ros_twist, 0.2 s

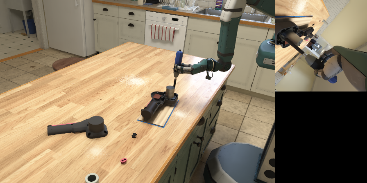R 478 352 203, 99 11 -2, -11 99 5, 26, tips 15 27 124, 24 68 125, 6 68 125. Base. Camera 85 1429 653, 44 -76 -47, -85 -52 4

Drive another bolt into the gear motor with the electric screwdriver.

twist: {linear: {x: 0.000, y: 0.000, z: 0.000}, angular: {x: 0.00, y: 0.00, z: 0.00}}
gripper: {position: 0.011}
thumb: {thumb_x: 0.000, thumb_y: 0.000, thumb_z: 0.000}
index: {index_x: 0.000, index_y: 0.000, index_z: 0.000}
middle: {middle_x: 0.000, middle_y: 0.000, middle_z: 0.000}
cmd_vel: {linear: {x: 0.000, y: 0.000}, angular: {z: 0.00}}
